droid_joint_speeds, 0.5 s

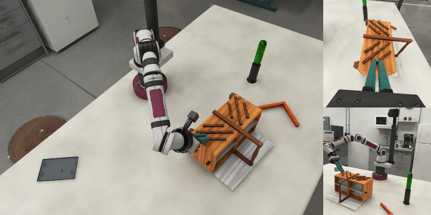R joints 42 57 58 1 115 11, 430 -181 174, 13 71 -69, 99 -15 3, 6. Camera 645 -603 921, -44 45 -78, 77 64 -6

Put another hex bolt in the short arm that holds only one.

[0.00, 0.00, 0.00, 0.00, 0.00, 0.00, 0.74]
